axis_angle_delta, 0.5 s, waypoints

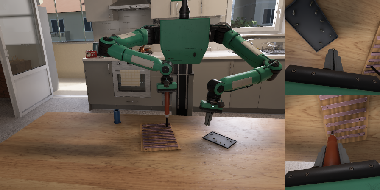R 467 -98 167, -2 0 -100, 21 -98 0, 29. L 530 128 78, 4 -16 -99, 10 -98 16, 2. Base. Camera 1617 -32 606, -93 -17 -32, -17 99 -4

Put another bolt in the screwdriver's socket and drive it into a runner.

right position: 0.0 0.0 -0.4; rotation: 0.97 0.18 -0.16 0.1; gripper: 0.0
left position: -0.6 -2.6 1.0; rotation: -0.41 -0.45 -0.80 41.9; gripper: 0.0
base: 0.0 0.0 0.0
